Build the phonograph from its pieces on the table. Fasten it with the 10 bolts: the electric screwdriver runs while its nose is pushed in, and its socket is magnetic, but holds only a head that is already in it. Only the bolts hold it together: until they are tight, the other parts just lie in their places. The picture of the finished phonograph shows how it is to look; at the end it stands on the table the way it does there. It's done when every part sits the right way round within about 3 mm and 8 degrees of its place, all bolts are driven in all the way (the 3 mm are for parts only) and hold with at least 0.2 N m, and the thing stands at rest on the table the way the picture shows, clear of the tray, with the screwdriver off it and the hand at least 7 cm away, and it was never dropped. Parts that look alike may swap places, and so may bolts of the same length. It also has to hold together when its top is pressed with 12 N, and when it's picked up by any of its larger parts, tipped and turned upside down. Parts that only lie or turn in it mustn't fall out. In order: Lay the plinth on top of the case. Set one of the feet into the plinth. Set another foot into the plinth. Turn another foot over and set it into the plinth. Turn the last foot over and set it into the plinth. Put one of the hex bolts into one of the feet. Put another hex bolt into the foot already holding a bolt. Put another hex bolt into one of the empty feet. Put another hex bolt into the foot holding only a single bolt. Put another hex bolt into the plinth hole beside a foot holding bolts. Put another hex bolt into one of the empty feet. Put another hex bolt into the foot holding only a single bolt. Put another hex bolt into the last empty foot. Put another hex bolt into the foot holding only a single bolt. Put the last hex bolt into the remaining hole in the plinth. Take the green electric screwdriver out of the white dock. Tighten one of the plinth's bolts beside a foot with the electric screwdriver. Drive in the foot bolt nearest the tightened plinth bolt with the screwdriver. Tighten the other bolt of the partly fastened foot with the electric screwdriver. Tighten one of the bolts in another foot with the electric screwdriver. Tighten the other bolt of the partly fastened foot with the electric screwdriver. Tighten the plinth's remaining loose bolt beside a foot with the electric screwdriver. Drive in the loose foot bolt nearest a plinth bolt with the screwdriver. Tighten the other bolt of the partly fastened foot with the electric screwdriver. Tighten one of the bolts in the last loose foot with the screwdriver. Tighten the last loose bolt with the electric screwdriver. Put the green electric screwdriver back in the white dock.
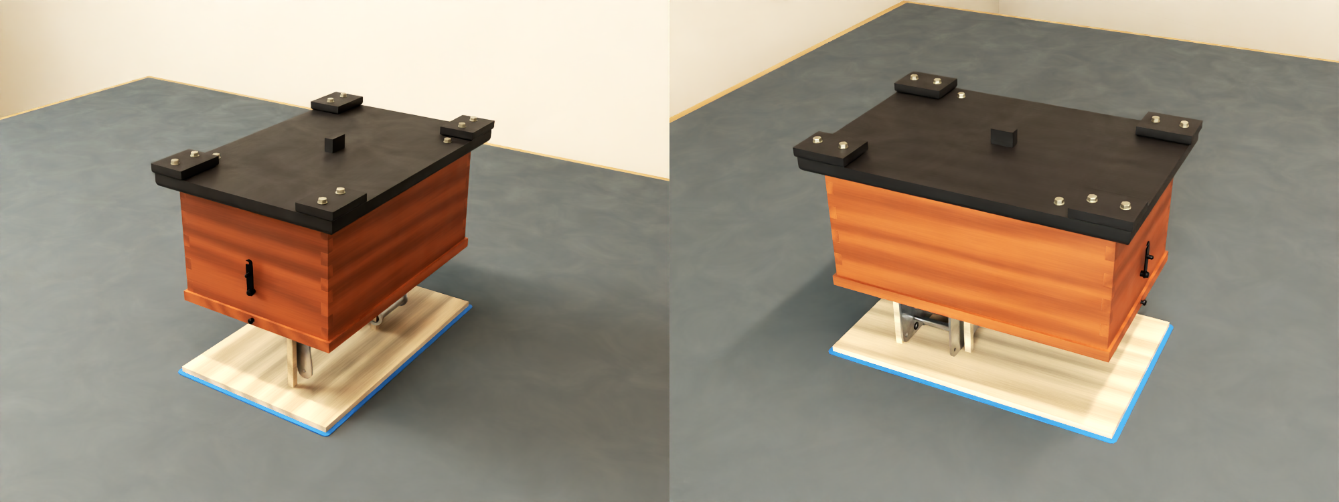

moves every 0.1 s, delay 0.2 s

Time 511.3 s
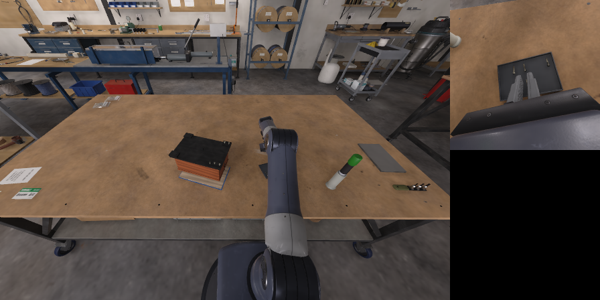C545 R574666384522575438406500467012e552587344 E500545

hold
hold
hold
R500499499500500501500
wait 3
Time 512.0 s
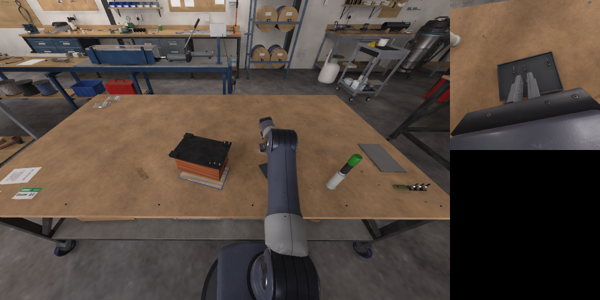C545 R574666384522575438406500467012e552587344 E500545

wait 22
R500500499
R501501496
R502503492
R503504487
R504506485
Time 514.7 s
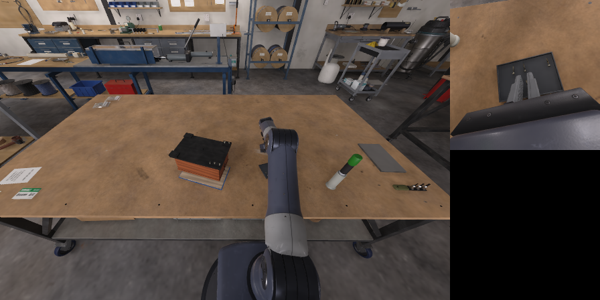C545 R574666383522575438406499467012e552587344 E500545

R504505487
R503503490
R502501494
hold
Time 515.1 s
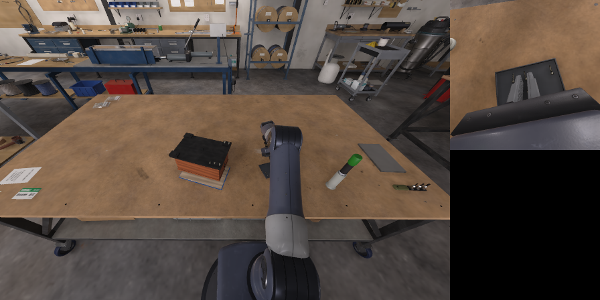C545 R576669378521575438406499467012e553582342 E500545

hold
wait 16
R500500499
R500502499
R500503499
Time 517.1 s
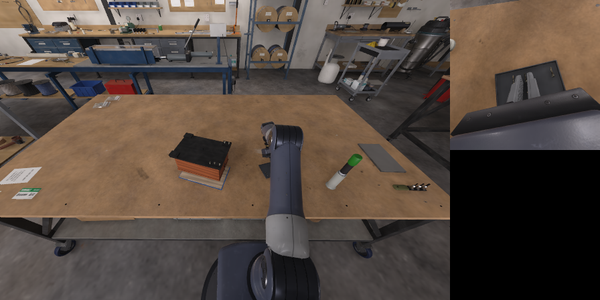C545 R576669377522575438406499467012e553581342 E500545

R500503499
R500503499
R500503499
R500502499
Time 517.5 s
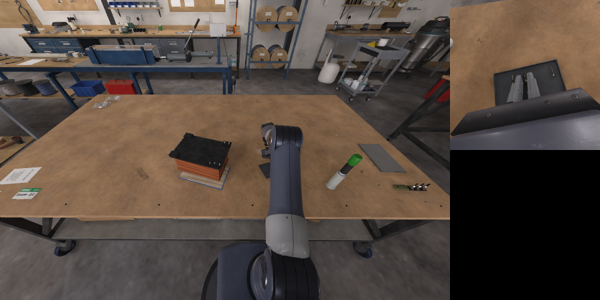C545 R576671377522575438406499467012e553582342 E500545

R500499499
hold
hold
hold
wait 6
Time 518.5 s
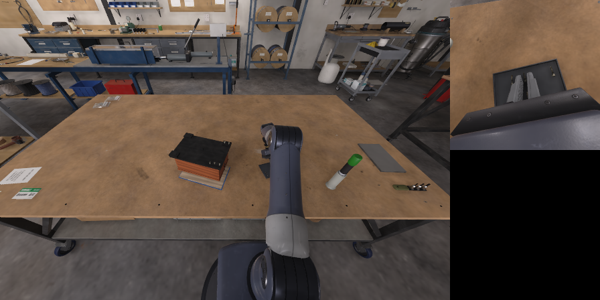C545 R576671377522575438406499467012e553582342 E500545

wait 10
R500500499500500500488
hold
hold
hold
hold
hold
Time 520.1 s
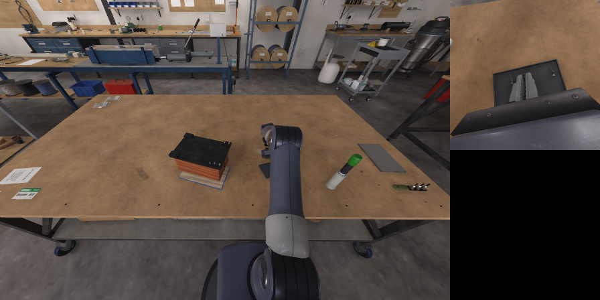C545 R576671377522575438406500467006e553582342 E500545

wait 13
R500498500
R501496500
R499492501
R496486503501500501500
R491479506501499503500
R485473508501498505500
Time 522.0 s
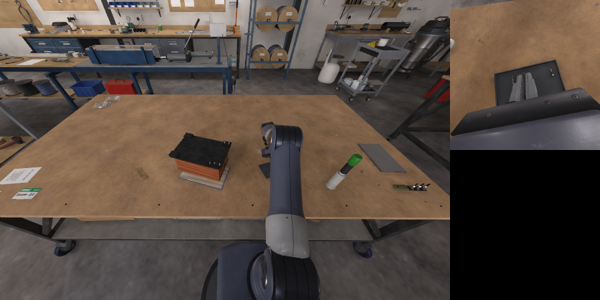C545 R575669378521575438406499467006e553582342 E500545

R479469511502497507500
R473465514503496509500
R469464515503494511500
R465464515504493512500
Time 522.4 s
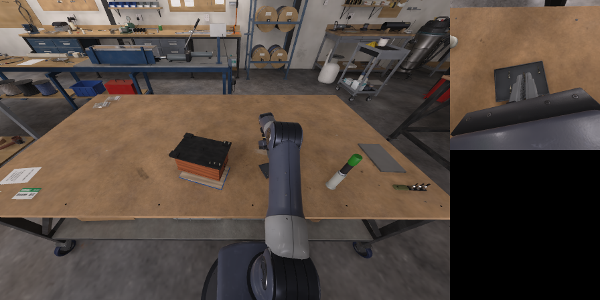C545 R568657382517579441407492463006e551577340 E500545

R464466515505492512500
R463467515506490513500
R461469515507489514500
R460469515509488514500
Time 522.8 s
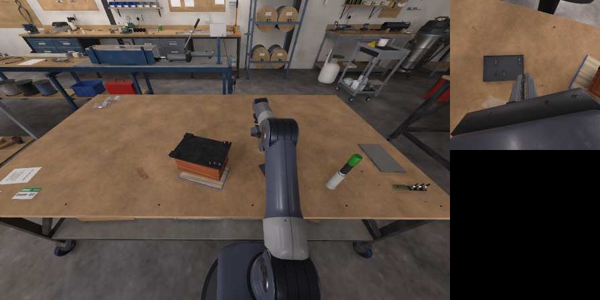C545 R552641390509585448415479451006e545572338 E500545

R459471513509486514500
R459471510509485515500
R457471507508484515500
R455472503508484515500
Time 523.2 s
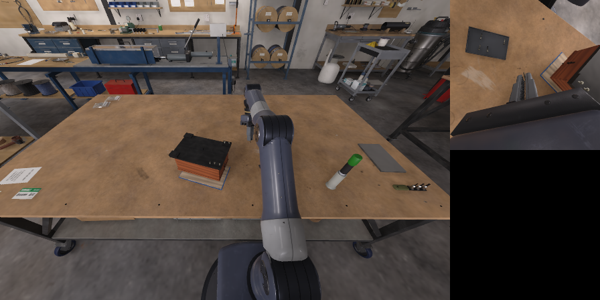C545 R534628396499592460433470432006e539568335 E500545

R452473500507482515500
R453474496506481515500
R452476492505480516500
R452480488503479516500
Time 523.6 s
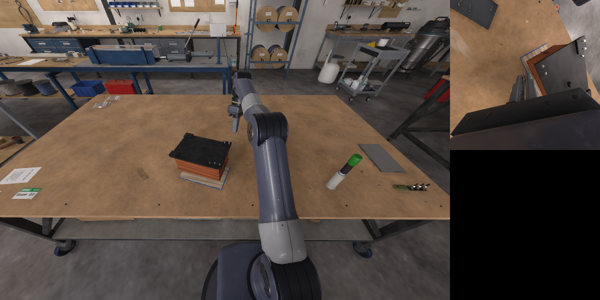C545 R513616397488594469461466414006e533564332 E500545

R452484484502478516500
R453487480502478516500
R453490476501477517500
R453494475500477517500
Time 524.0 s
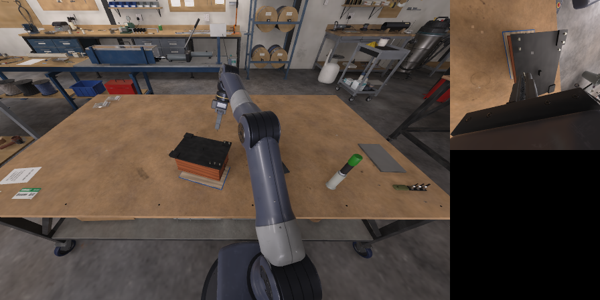C545 R492608392476591467500466406006e526562329 E500545

R454499475501479517500
R454503474502480517500
R455506476502482517500
R453512479503485518500
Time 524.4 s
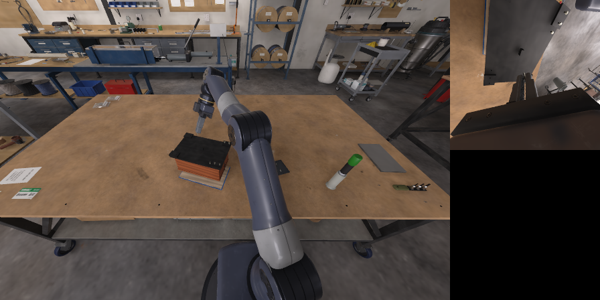C545 R471606381466584459540473412006e520560326 E500545

R457517482504488516500
R465519485504491513500
R475520489503495510500
R484518492502497507500
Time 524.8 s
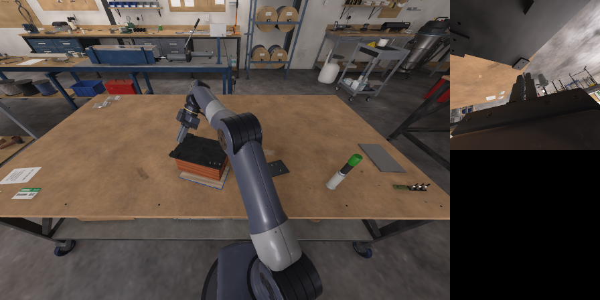C545 R451612372456577454563490423006e513560323 E500545

R491514494501498504500
R497509497
R500505499
hold
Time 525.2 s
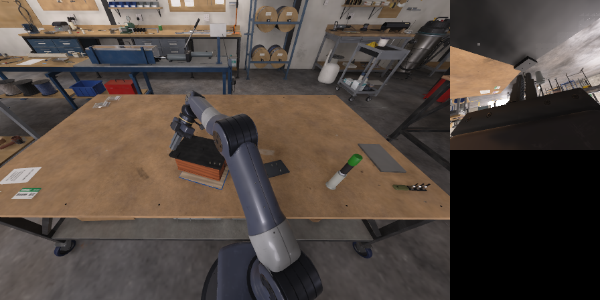C545 R444620370451574453567497426006e510561323 E500545

hold
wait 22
R501501499
R501502499
R501503499
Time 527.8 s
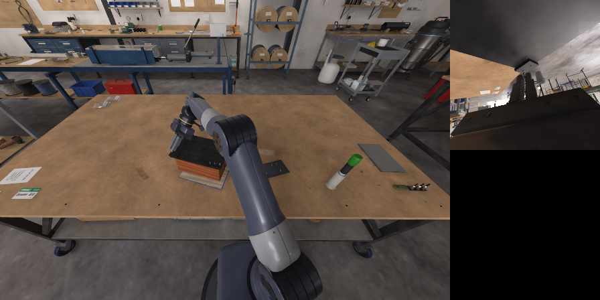C545 R444621370451574453567497426006e510561323 E500545

R501503499
R501504499
R501503499
hold
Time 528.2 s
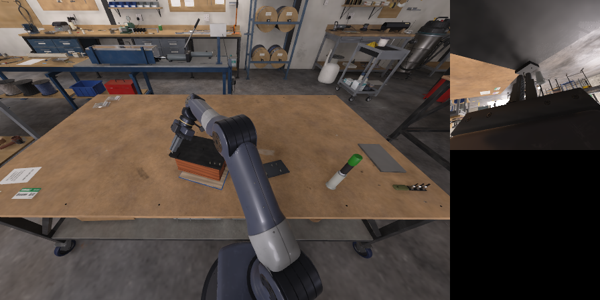C545 R444622370451574453567497426006e510561323 E500545

hold
hold
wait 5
R501499499500500501514
R501499499500500501504
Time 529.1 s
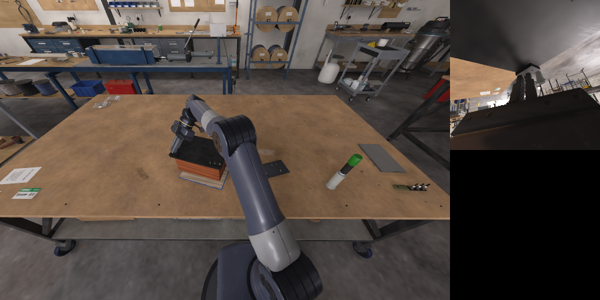C545 R444623370451574453567497426006e510562323 E500545

hold
hold
hold
hold
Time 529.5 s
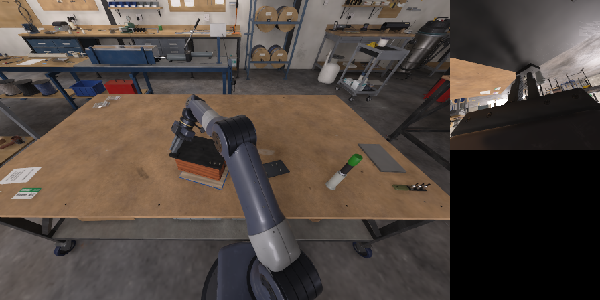C545 R444623370451573453567498426010e510562323 E500545

hold
hold
hold
hold
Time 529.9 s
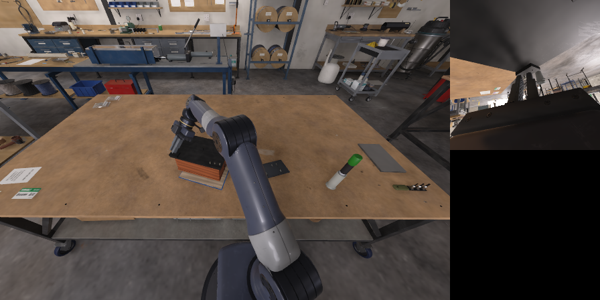C545 R444623370451573453567498426010e510562323 E500545

hold
hold
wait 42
R502497500
R502494501
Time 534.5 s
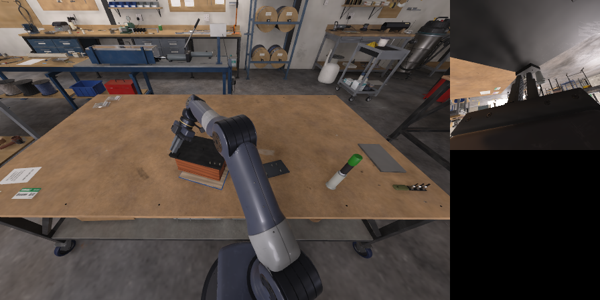C545 R444623370451573453567498426010e510562323 E500545

R505489503500501499500
R509485505500502498500
R517481509499503496500
R525481513498505492500
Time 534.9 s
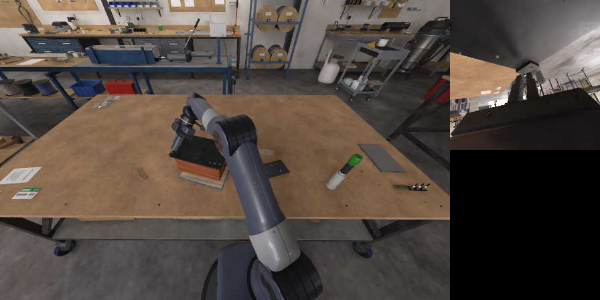C545 R445620371451574453566497425010e510562324 E500545

R534483517496508489500
R539487519496510487505
R544490522496513484500
R545494523496516483497
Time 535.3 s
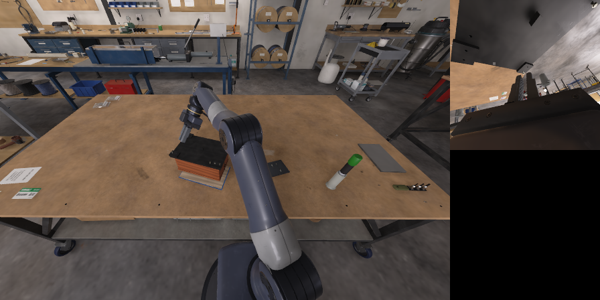C545 R457613378457578455558485420012e514562325 E500545

R545499523497518484500
R547502525499520485500
R546505526500520485500
R548508527500522485500
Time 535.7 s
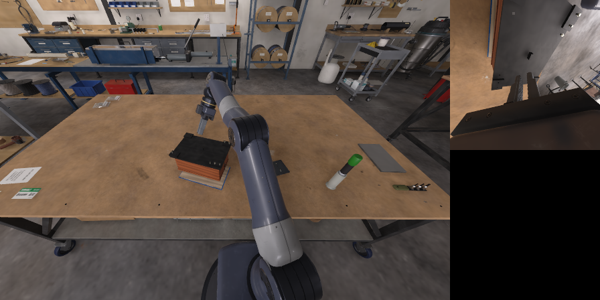C545 R476611388466585461530470409012e520565330 E500545

R548510524499522486500
R548511520499521486500
R549515518499521486500
R549517515498521486500
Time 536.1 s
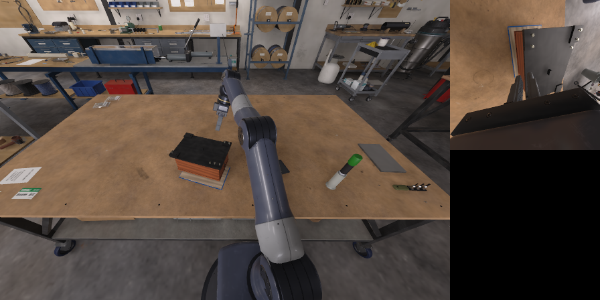C545 R497615400474592469492466406012e527568334 E500545

R549518511497520487500
R548519508496520487500
R547520503495519487500
R548522500495518486500
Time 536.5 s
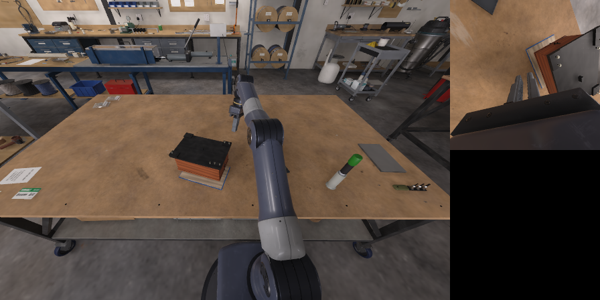C545 R519623406484595472456468416012e534573338 E500545

R548522497495517487500
R547524494494517487500
R546524491493516487500
R545526487492515487500
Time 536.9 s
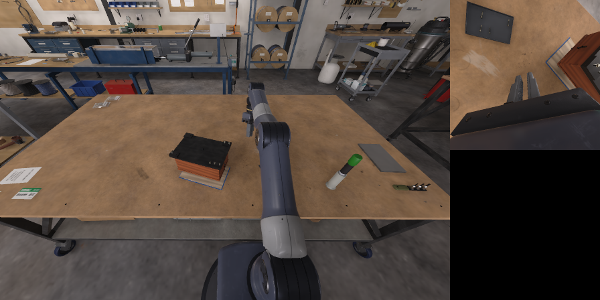C545 R540633406495594467429473435012e542577341 E500545

R544526484492514487500
R542527482491514487500
R540527481491513488500
R539527480492511488500
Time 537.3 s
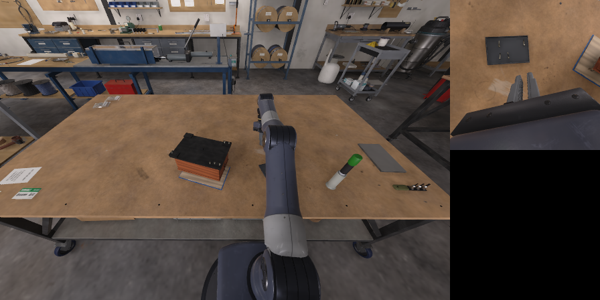C545 R559645401504590456412482457012e549582342 E500545

R535526480493510489500
R528525482494508491500
R522523486496505493500
R514518491498503495500
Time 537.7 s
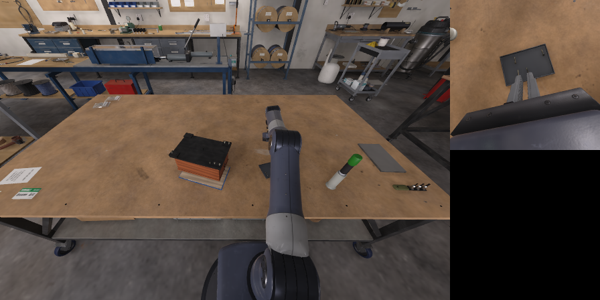C545 R575657392510582444404494474012e555588344 E500545

R508512495499502497500
R503507498
R501503499500500499500
R500500499
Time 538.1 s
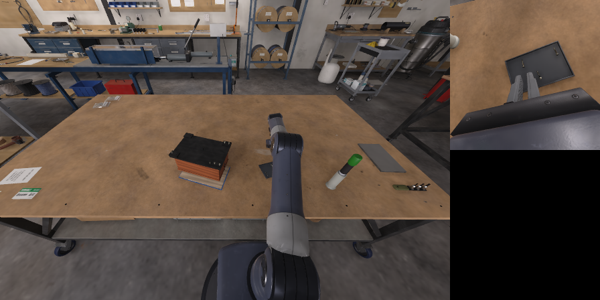C545 R581665389512580441402499479012e558592345 E500545

hold
hold
hold
hold
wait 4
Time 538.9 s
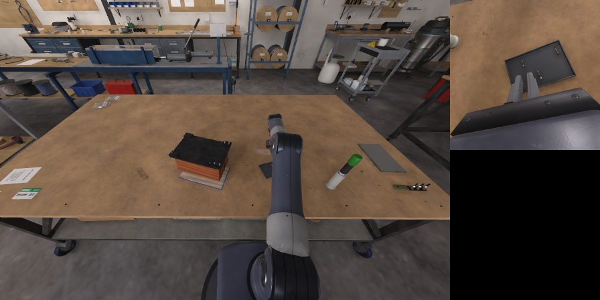C545 R581665389513579441402500479012e558592345 E500545

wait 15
R500500498
R501501495
R502502492
R503504488
R503505484
R503505483
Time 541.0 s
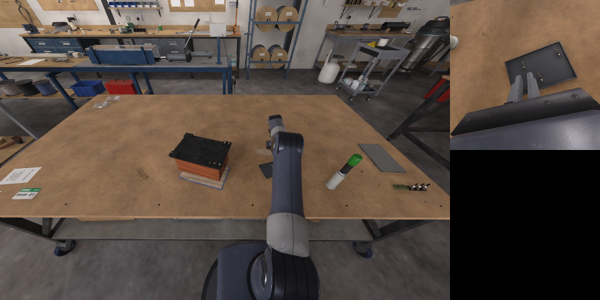C545 R581666387513579441402500479012e558590344 E500545

R503505484
R502504488
R502502492
hold
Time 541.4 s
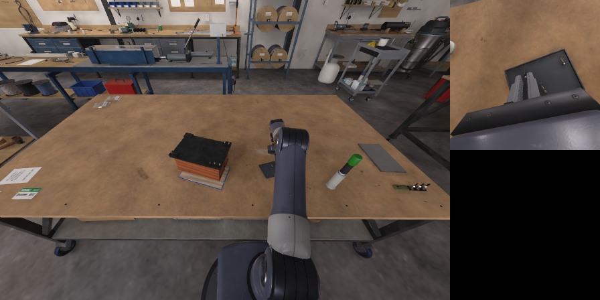C545 R583669381513579441402500479012e559584342 E500545

hold
hold
hold
hold
hold
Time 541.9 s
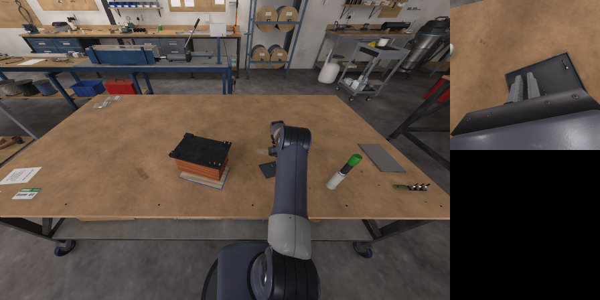C545 R583670379513579441402500479012e560582341 E500545

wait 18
R500501499
R500502499
R500502500
R500502500
R500503499
R500503499
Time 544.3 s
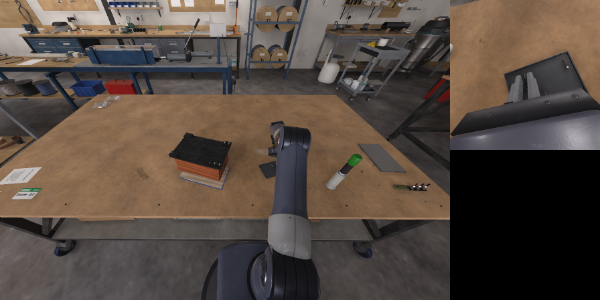C545 R583670379513579441402500479012e560583341 E500545

R501503499
R500499499
hold
hold
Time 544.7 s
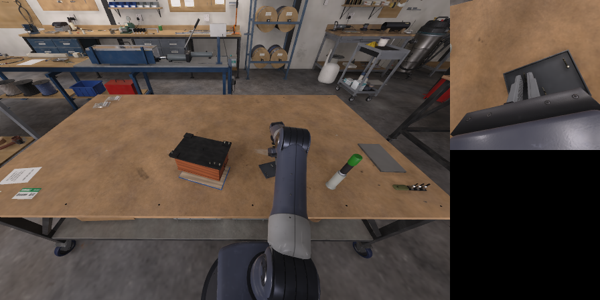C545 R583671379513579440402500479012e560583342 E500545

hold
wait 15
R500500499500500500488
hold
hold
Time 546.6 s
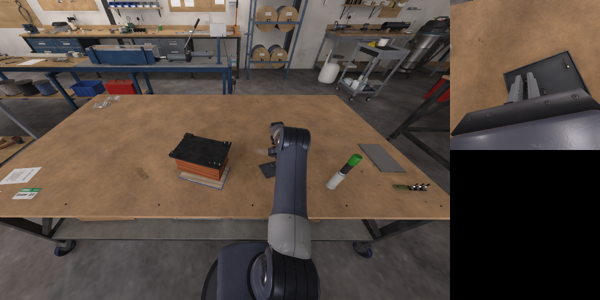C545 R583671379513579441402500479012e560583341 E500545

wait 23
R500499500
R500497500
R499493500
R497487501501499501500
